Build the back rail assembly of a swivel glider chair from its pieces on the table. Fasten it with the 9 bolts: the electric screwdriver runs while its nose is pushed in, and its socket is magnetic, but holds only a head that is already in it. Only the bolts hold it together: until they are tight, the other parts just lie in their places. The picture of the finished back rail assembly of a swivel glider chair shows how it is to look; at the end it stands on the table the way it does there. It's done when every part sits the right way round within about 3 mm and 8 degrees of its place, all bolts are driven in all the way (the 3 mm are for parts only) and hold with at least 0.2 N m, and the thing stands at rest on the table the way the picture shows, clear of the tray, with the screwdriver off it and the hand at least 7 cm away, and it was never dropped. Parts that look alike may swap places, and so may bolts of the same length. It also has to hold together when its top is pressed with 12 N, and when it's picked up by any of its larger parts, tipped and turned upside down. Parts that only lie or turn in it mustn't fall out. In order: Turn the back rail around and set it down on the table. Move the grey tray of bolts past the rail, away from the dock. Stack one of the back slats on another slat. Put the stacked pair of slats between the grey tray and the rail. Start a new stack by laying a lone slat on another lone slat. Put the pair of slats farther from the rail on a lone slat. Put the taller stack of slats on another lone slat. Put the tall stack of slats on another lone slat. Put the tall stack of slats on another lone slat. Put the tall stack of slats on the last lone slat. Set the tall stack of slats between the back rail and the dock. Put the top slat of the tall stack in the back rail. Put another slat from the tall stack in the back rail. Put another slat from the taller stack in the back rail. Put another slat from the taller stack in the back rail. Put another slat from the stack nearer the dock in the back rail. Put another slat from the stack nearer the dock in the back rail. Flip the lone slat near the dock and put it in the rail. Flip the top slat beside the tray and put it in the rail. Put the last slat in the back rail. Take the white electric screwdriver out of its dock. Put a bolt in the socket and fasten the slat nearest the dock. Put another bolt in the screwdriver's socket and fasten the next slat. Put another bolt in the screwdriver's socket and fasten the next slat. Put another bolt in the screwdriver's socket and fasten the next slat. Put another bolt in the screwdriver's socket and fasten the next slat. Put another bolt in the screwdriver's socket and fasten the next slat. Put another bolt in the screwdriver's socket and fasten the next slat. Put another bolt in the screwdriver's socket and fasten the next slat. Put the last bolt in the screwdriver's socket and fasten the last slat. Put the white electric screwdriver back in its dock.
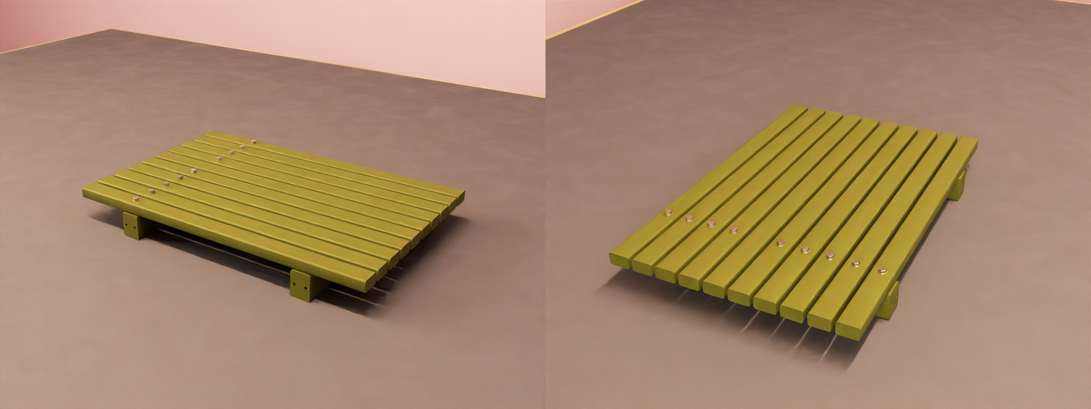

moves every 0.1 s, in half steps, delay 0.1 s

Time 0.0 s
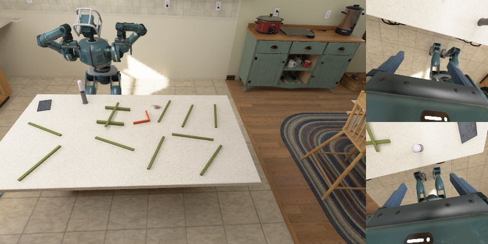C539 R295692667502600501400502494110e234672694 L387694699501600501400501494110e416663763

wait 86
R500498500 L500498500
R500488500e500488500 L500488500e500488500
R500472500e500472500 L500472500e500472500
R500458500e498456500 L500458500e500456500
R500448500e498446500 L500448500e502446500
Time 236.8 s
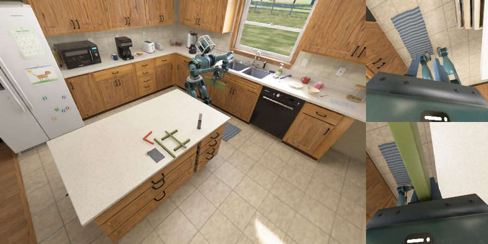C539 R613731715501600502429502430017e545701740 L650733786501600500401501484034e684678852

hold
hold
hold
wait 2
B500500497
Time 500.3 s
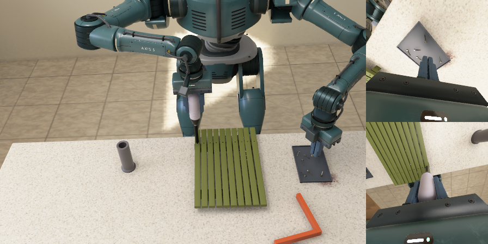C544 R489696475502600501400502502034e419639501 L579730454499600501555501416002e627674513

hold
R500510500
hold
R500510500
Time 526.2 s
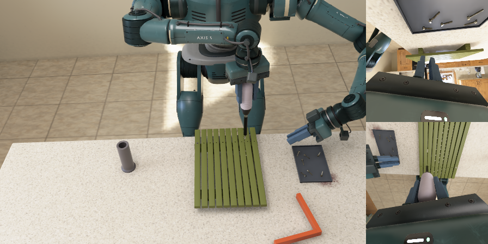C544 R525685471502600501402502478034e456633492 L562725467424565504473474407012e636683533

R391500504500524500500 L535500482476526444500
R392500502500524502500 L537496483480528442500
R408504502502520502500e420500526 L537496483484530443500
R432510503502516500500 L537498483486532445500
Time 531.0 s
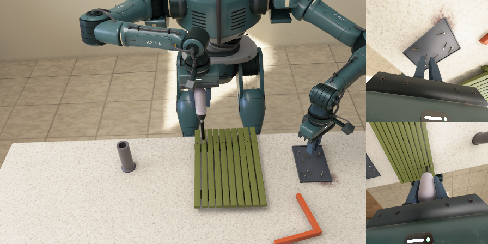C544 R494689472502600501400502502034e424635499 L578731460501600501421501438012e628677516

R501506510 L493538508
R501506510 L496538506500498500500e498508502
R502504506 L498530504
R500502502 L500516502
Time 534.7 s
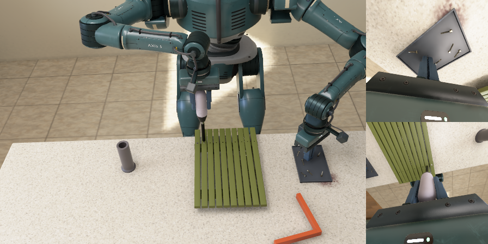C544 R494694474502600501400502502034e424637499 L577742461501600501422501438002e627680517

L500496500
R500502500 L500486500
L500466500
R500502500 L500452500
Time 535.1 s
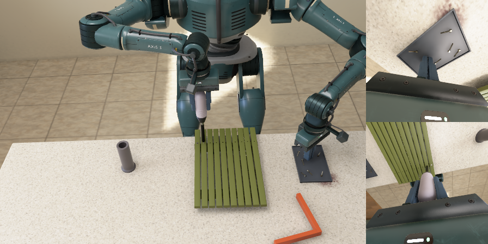C544 R494695475502600501400502502034e423637499 L577740461501600501422501438002e627680517

R500502500 L500454498
R500502500 L500464498
R500506500 L500482500
R500508500 L500496500
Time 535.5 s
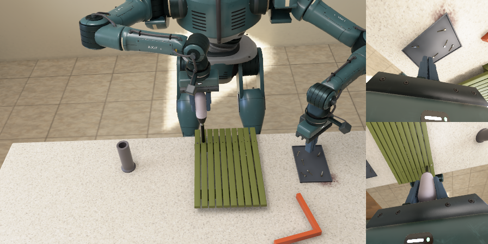C544 R494695475502600501400502502034e423637499 L576731461501600501422501438002e628677516

R500512500
R500512500
R500512500
hold
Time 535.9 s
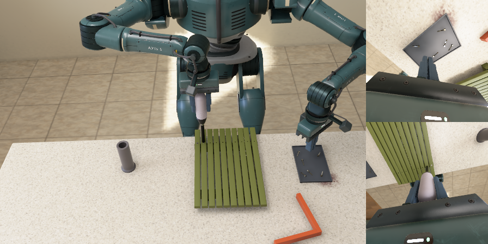C544 R494696475502600501400502502034e423638499 L577730461501600501422501438002e628677516

hold
hold
hold
hold
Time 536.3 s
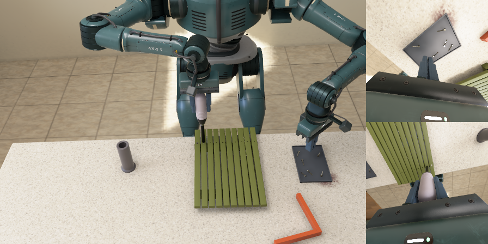C544 R494696475502600501400502502034e423638499 L577730461501600501422501438002e628677516

hold
hold
R500510500
hold
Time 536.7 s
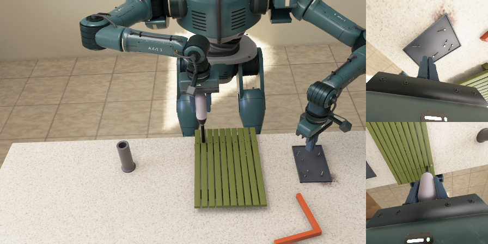C544 R494696475502600501400502502034e423638499 L576730461501600501422501438002e628677516

hold
hold
hold
hold
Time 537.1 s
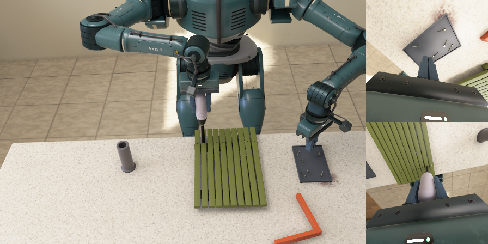C544 R494696475502600501400502502034e424638499 L576730461501600501422501438002e628677516

hold
hold
hold
hold
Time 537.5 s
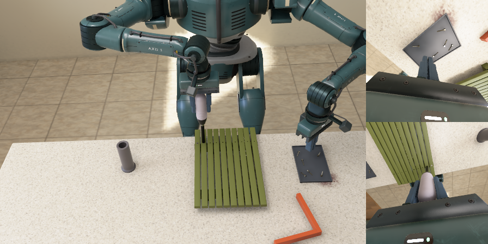C544 R494696475502600501400502502034e424638499 L576730461501600501422501438002e628677516

hold
hold
hold
R500508500
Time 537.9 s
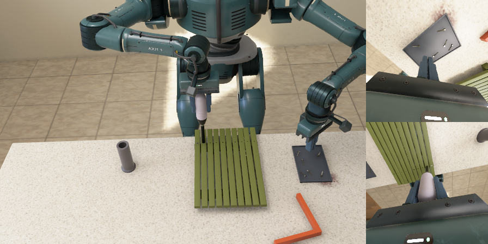C544 R494697475502600501400502502034e424638499 L576730461501600501422501438002e628677516

L498500500500498504500
L492498503501494512500
L483496507502486524500
R500508500 L475498510505476540500
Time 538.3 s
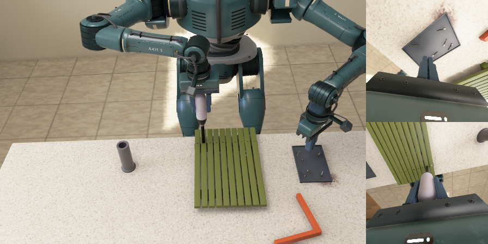C544 R494697475502600501400502502034e424638499 L576730461497600501423498436002e629677517

R500510500 L467500514508470551500
L465500516512468555500
L465498516516468559500
L467496514520470560500e519506539
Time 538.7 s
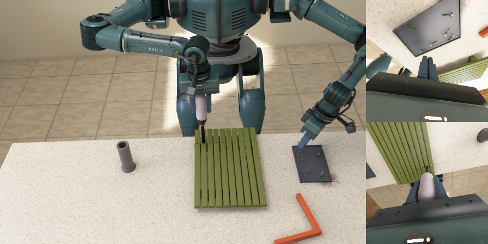C544 R494697475502600501400502502034e424638499 L570729464467594503439481423002e634679525

L469494514522472558500
L471492516524474556500
R500510500 L471490516528478556500
L471490514530482556500
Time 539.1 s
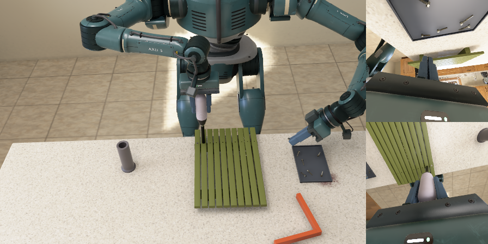C544 R494697475502600501400502502034e424638499 L563727467429570503470473409002e637681533

L469490514532484558500
L471490516532488554500
L469492514529492546500
R500510500 L457498507520496533500
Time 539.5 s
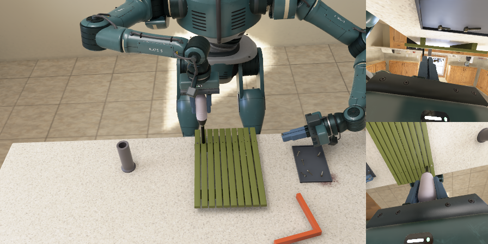C544 R494697475502600501400502502034e424638499 L556724470404528504493491401002e634690537

L454502503511498519500
L462504501
L474502502
hold
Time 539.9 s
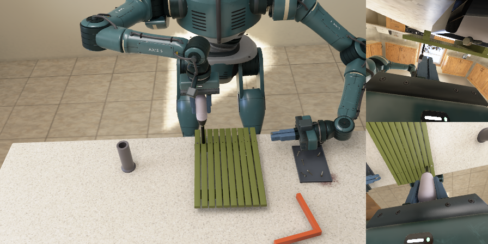C544 R494697475502600501400502502034e424638499 L549724471401511504496500400002e629697537

hold
hold
R498510500
hold
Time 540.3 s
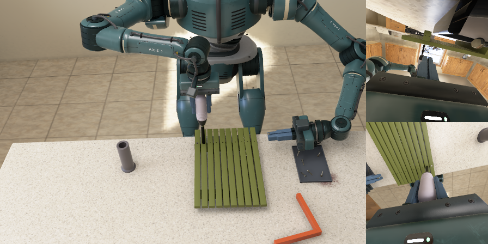C544 R494697475502600501400502502034e424638499 L546724471401511504496500400002e629698537

hold
hold
hold
hold
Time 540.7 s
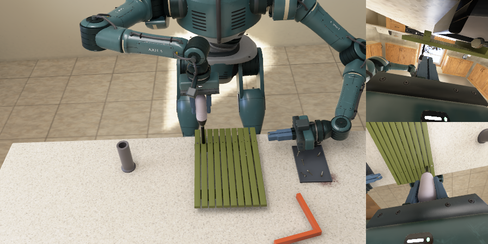C544 R494698475502600501400502501034e423639499 L546724471401511504496500400002e629698537

R500510500
hold
hold
hold
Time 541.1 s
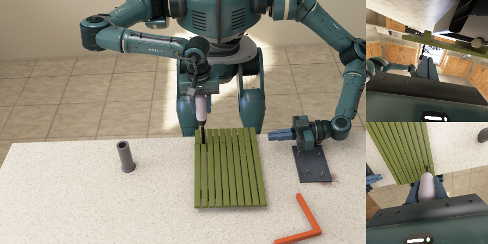C544 R494698475502600500400502502034e424639499 L546724471401511504496500400002e629698537

hold
hold
hold
hold
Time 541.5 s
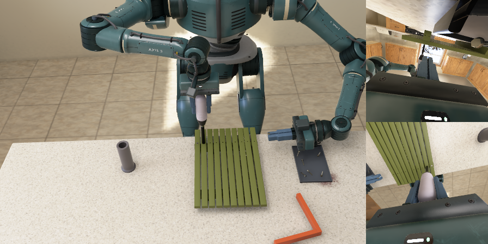C544 R494698475502600500400502502034e424639499 L546724471401511504496500400002e629698537

hold
hold
hold
hold
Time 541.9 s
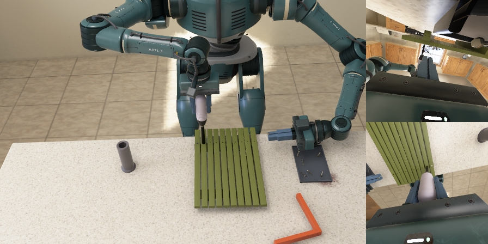C544 R494698475502600501400502502034e424639499 L546724471401511504496500400002e629698537

hold
hold
hold
hold
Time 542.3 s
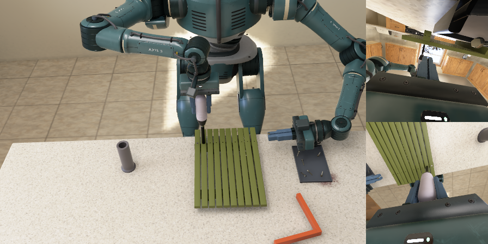C544 R494698475502600501400502502034e424639499 L546724471401511504496500400002e629698537

hold
hold
hold
hold
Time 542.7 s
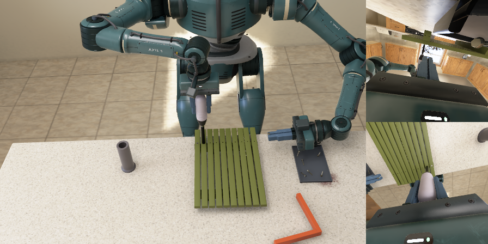C544 R494698475502600501400502502034e424639499 L546724471401511504496500400002e629698537

hold
hold
hold
hold
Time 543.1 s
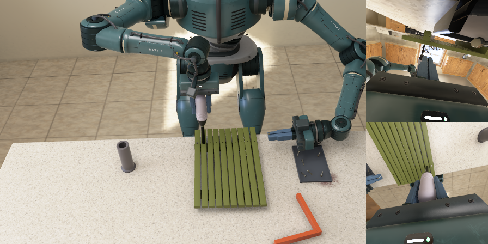C544 R494698475502600501400502502034e424639499 L546724471401511504496500400002e629698537

hold
hold
hold
hold
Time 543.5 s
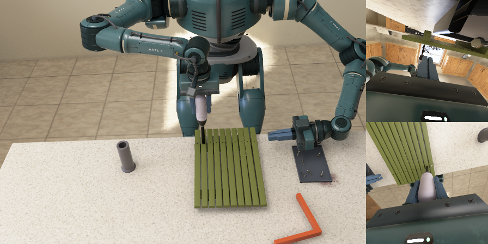C544 R494698475502600501400502502034e424639499 L546724471401511504496500400002e629698537

hold
hold
hold
hold
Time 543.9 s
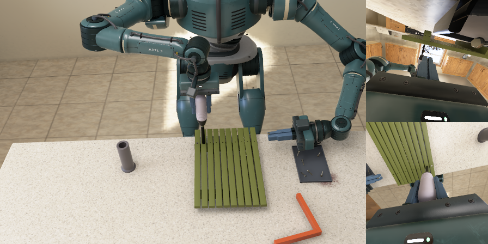C544 R494698475502600501400502502034e424639499 L546724471401511504496500400002e629698537

hold
hold
hold
hold
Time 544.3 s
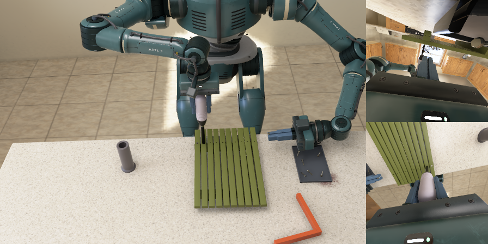C544 R494698475502600501400502502034e424639499 L546724471401511504496500400002e629698537

hold
hold
hold
hold
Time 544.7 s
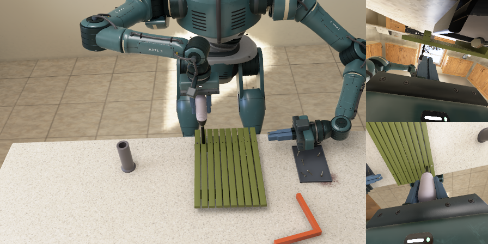C544 R494698475502600501400502502034e424639499 L546724471401511504496500400002e629698537

hold
hold
hold
hold
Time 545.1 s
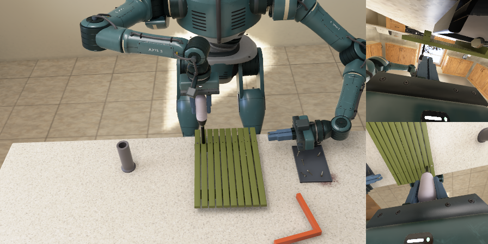C544 R494698475502600501400502502034e424639499 L546724471401511504496500400002e629698537

hold
hold
hold
hold
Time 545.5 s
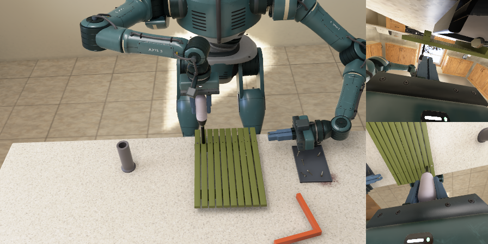C544 R494698475502600500400502502034e424639499 L546724471401511504496500400002e629698537

hold
hold
hold
hold
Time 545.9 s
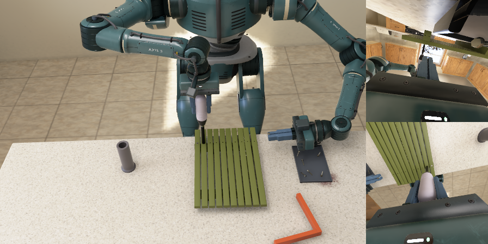C544 R494698475502600500400502502034e424639499 L546724471401511504496500400002e629698537

hold
hold
hold
hold
